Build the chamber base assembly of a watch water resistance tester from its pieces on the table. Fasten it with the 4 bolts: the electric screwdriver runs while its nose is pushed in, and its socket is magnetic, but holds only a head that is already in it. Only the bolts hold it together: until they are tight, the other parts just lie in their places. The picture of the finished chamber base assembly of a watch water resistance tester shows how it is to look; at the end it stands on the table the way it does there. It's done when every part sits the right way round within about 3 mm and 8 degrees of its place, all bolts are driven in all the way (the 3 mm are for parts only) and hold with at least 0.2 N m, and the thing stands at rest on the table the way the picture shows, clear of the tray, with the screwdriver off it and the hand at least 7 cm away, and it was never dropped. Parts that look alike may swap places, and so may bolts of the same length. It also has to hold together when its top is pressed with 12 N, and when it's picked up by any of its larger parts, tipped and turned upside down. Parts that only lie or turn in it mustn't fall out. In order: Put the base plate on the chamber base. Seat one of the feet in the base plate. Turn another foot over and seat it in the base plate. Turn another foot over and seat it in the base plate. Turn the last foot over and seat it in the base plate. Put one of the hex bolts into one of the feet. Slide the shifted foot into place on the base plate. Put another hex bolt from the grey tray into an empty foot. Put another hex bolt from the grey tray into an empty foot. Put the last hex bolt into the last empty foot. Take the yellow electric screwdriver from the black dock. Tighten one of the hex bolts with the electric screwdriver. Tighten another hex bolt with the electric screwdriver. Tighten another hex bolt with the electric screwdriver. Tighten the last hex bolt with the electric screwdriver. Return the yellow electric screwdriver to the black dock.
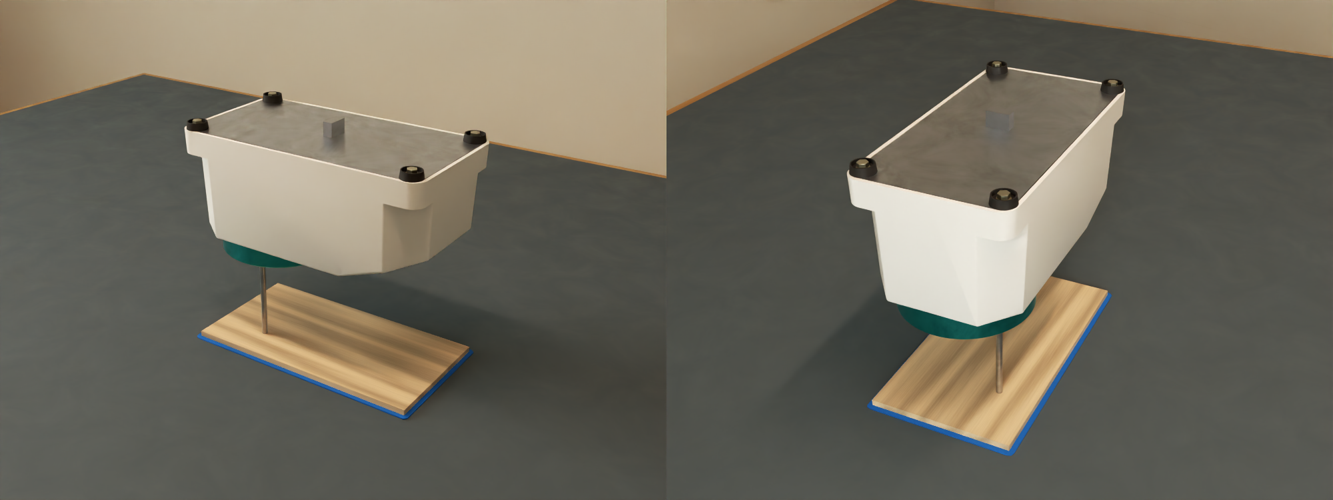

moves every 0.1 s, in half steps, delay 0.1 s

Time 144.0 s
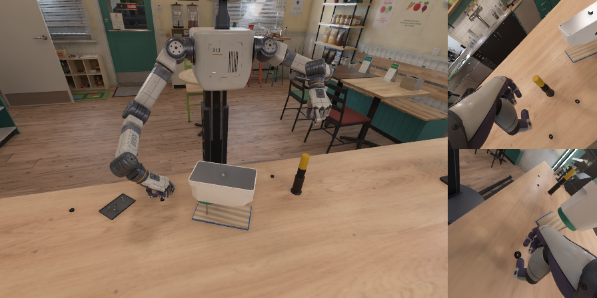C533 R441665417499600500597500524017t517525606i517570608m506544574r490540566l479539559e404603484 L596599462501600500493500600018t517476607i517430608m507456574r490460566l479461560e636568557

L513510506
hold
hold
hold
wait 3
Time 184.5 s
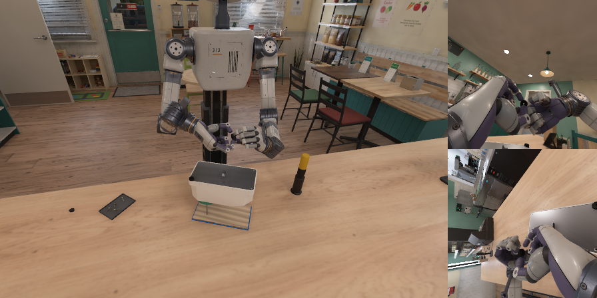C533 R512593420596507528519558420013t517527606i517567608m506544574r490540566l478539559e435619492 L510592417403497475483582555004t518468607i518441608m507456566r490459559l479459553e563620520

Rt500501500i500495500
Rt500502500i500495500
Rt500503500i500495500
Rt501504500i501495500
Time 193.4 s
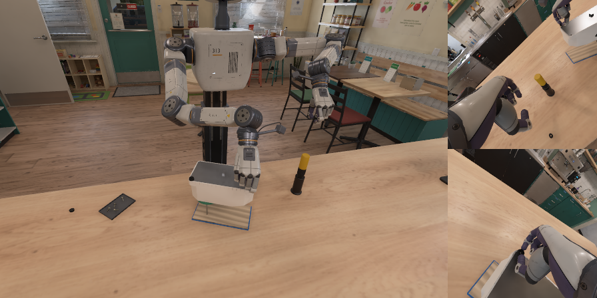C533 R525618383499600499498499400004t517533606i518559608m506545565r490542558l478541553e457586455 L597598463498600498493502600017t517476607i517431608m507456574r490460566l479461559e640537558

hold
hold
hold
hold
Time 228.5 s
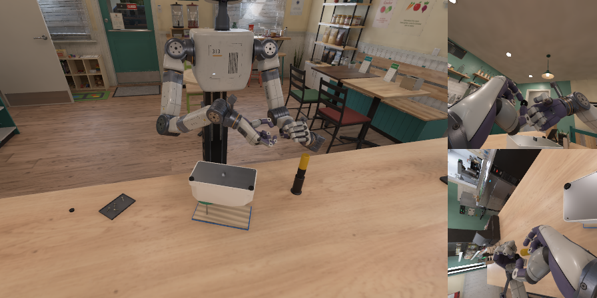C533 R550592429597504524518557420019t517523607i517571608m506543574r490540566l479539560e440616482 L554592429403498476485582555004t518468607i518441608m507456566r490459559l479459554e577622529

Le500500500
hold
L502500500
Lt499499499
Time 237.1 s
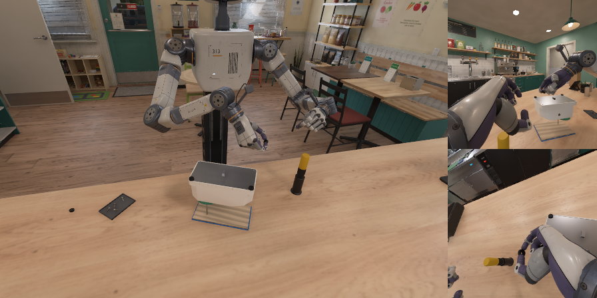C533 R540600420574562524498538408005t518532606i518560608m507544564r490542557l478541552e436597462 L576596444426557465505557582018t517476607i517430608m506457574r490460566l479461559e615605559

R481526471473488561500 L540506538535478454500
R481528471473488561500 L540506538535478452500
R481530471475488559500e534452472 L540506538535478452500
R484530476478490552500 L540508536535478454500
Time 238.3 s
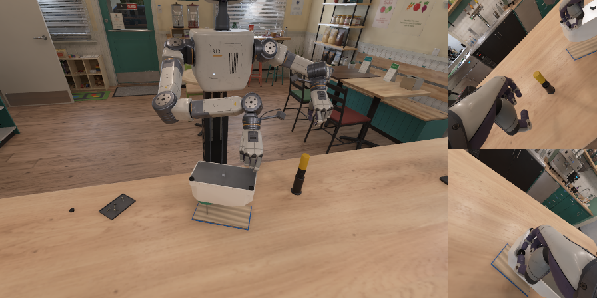C533 R530618407500600500498500400005t518532606i518560608m507544564r490542557l478541552e449581451 L598601463500600500493500600018t517476607i517430608m506457574r490460566l479461559e635572559

hold
hold
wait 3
Rt499502499
hold
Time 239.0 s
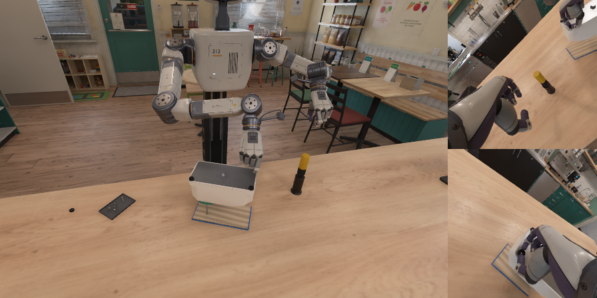C533 R530619407500600500498500400005t518532606i518560608m507544564r490542557l478541552e449581451 L598601463500600499493501600018t517476607i517430608m506457574r490460566l479461559e635572558

Ri501494497
hold
hold
Rt500502498
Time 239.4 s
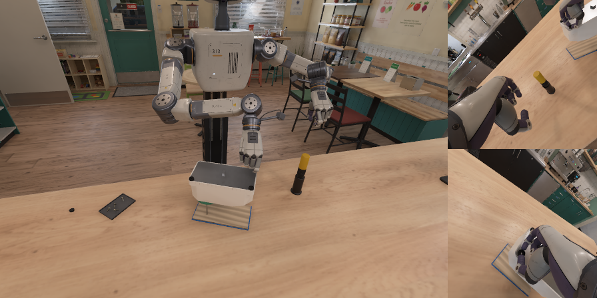C533 R530619407500600500498500400005t517532607i518559608m507544564r490542557l478541552e449581451 L598601463500600499493501600018t517476607i517430608m506457574r490460566l479461559e635572558

hold
hold
hold
hold
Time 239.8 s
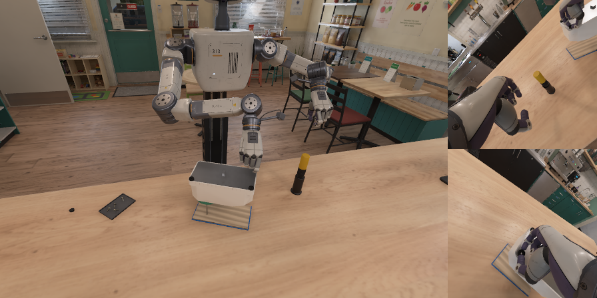C533 R530619407500600500498500400005t517532607i518559608m507544564r490542557l478541552e449581451 L598601463500600499493501600018t517476607i517430608m506457574r490460566l479461559e635572558

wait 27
Ri501495498
hold
hold
hold
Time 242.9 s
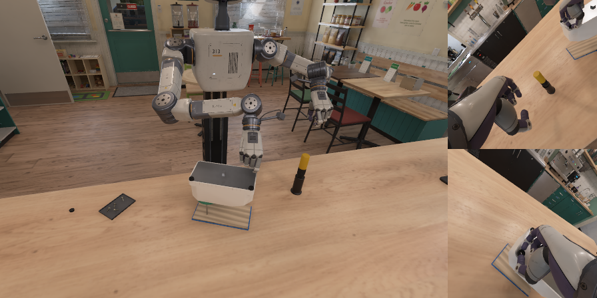C533 R530619407500600500498500400005t517532607i518559609m507544564r490542557l478541552e449581451 L598601463500600499493501600018t517476607i517430608m506457574r490460566l479461559e635572558

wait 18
R500502500
R500504500
R500508500
R500508500
R500508500
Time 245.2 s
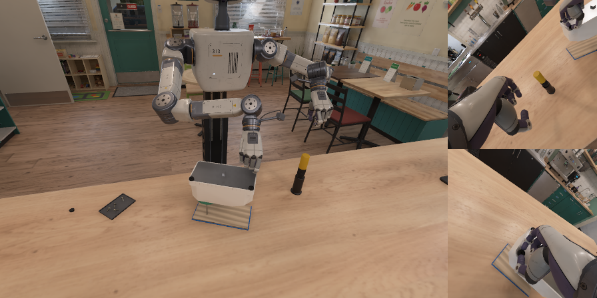C533 R530620407500600500498500400005t517532607i518559609m507544564r490542557l478541552e449582452 L598601463500600499493501600018t517476607i517430608m506457574r490460566l479461559e635572558

R500506500
R500506500
R500504500
R500504500
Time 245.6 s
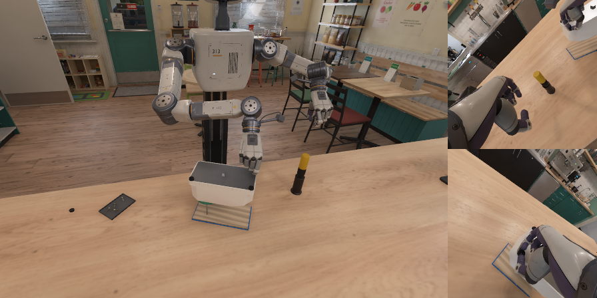C533 R530621407500600500498500400005t517532607i518559609m507544564r490542557l478541552e449582452 L598601463500600499493501600018t517476607i517430608m506457574r490460566l479461559e635572558

R500506500
R500500500i501494497
hold
Rt500503498
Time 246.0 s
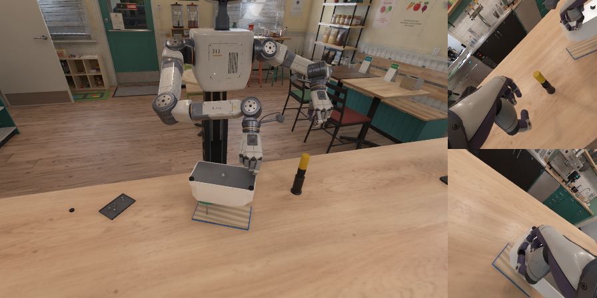C533 R530621407500600499498499400004t517532606i518559608m507544564r490542557l478541552e449582452 L598601463500600499493501600018t517476607i517430608m506457574r490460566l479461559e635572558

hold
hold
hold
hold
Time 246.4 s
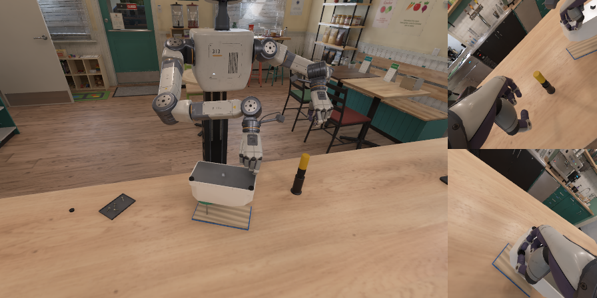C533 R530621407500600500498500400004t517532607i518559608m507544564r490542557l479541552e449582452 L598601463500600499493501600018t517476607i517430608m506457574r490460566l479461559e635572558

hold
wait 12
Rt500502499i501496499
Rt500501500i500499500
Rt500499500i500501500
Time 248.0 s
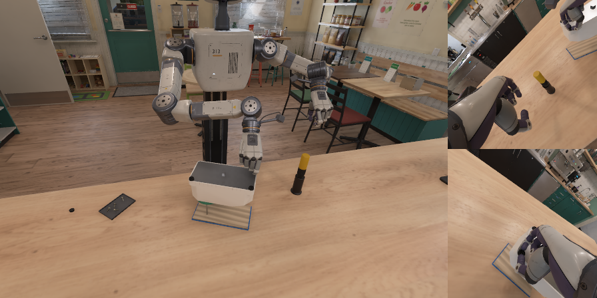C533 R530621407500600500498500400004t518532607i518559608m507544564r490542557l479541552e449582452 L598601463500600499493501600018t517476607i517430608m506457574r490460566l479461559e635572558

Rt500496501i499504500
Rt500494501i499507500m500500501
Rt500495499i499508499m500499505r500499504l500499503
Rm500499507r500498506l500498505
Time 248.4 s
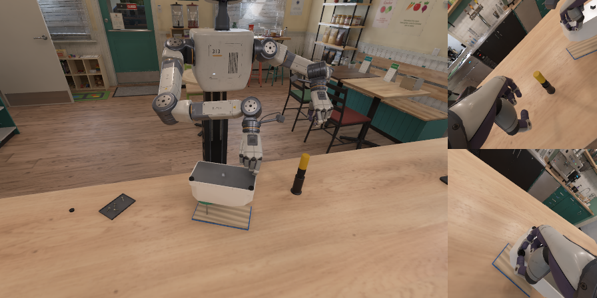C533 R530621407500600500498500400012t517528608i517564608m507544565r490542557l479541552e449582452 L598601463500600499493501600018t517476607i517430608m506457574r490460566l479461559e635572558

Rm500500506r500498506l500498505
Rm500500504r500499505l500499504
Rm500500503
hold
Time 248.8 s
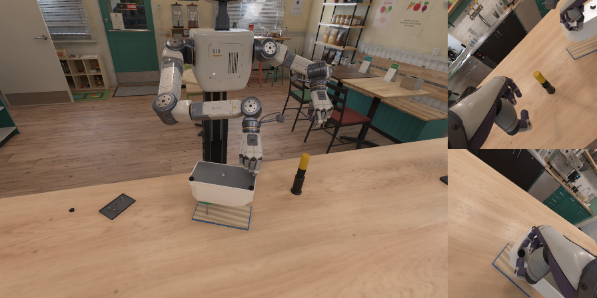C533 R530621407500600500498500400015t518526606i517568607m507544572r490540564l479539558e449582452 L598601463500600499493501600018t517476607i517430608m506457574r490460566l479461559e635572558

Rl500500501
Rr500500501
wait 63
R500496500
R500492500
R498486500
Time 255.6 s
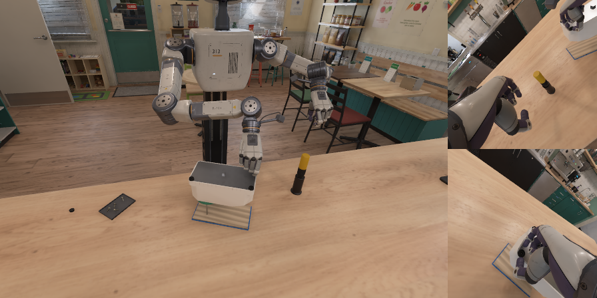C533 R530620407500600500498500400015t518526606i517568607m507543574r490540566l479539560e449582452 L598601463500600499493501600018t517476607i517430608m506457574r490460566l479461559e635572558

R494480501t500498500i500501500
R480474499500504500500
R463470498500508500500i500501500
R445470499500512500500
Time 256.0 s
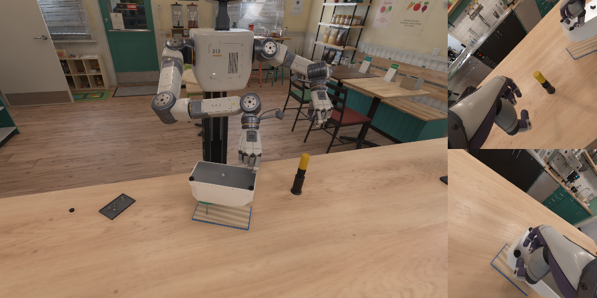C533 R528617407500600500497500400017t518525606i517569607m507543574r490540566l479539560e448581451 L598601463500600499493501600018t517476607i517430608m506457574r490460566l479461559e635572558

R429472497500514500500t499500500
R413472498500516500500e433490500
R402472497500518500500
R396472496500520500500
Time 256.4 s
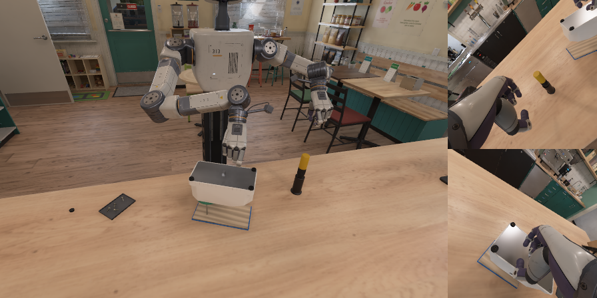C533 R514611407500600499487499401017t517524606i517569608m507543574r490540566l479539560e437580451 L598601463500600499493501600018t517476607i517430608m506457574r490460566l479461559e635572559

R396474496500520502500
R394474498500520502500
R394476498502520502500e424482520
R394482496502520500500
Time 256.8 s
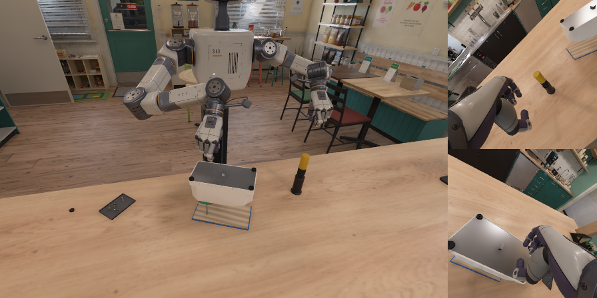C533 R489604406500600499471499404017t517524606i517569608m507543574r490540566l479539560e416577455 L598601463500600499493501600018t517476607i517430608m506457574r490460566l479461559e635572559

R394486496500520500500
R392492497500520500500
R390494495500520502500
R392496495500520502500e429478539
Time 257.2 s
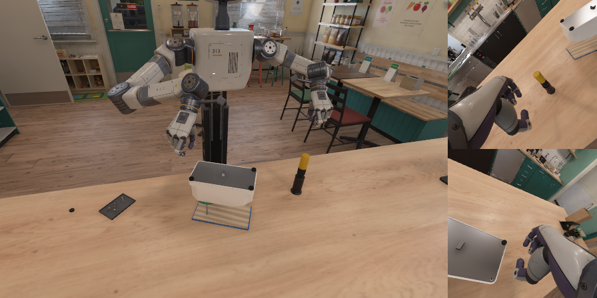C533 R466601405500600499457499410017t517524606i517569608m507543574r490540566l479539560e401574462 L598601463500600499493501600018t517476607i517430608m506457574r490460566l479461559e635572559

R394498496500520500500
R392500497500520500500
R392502497500520500500
R392500495500520500500
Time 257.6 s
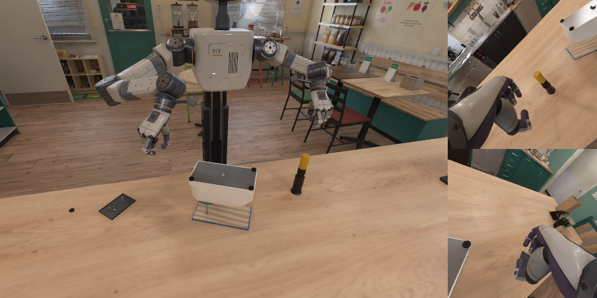C533 R443601405500600499445499417017t517524606i517569608m507543574r490540566l479539560e387569472 L598601463500600499493501600018t517476607i517430608m506457574r490460566l479461559e635572559

R394500496500520500500
R394504498500520502500e453466546
R396508498500520502500
R400520497500520500500
